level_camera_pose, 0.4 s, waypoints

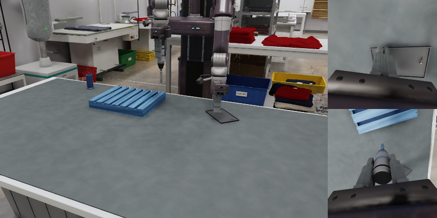R -15 249 1263, -1 100 1, 47 0 88, 33. L 237 483 1156, -4 98 -22, -4 21 98, 2. Base. Camera 532, 0 38 92, 100 0 0
R496562566499600501547500588033 L559621539496598478496521598002 B500500500

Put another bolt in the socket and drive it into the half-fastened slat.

R496562566500600501548500588000 L554619541491593463525538589000
